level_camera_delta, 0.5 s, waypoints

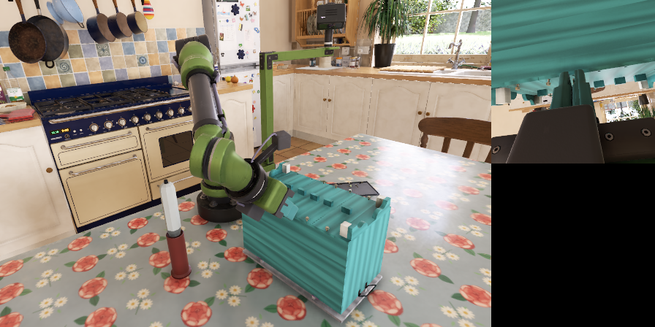R 65 301 480, 54 70 47, -66 0 75, 6. Camera 500, -2 39 92, 100 5 0

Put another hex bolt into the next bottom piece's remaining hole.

R502505501500500500494
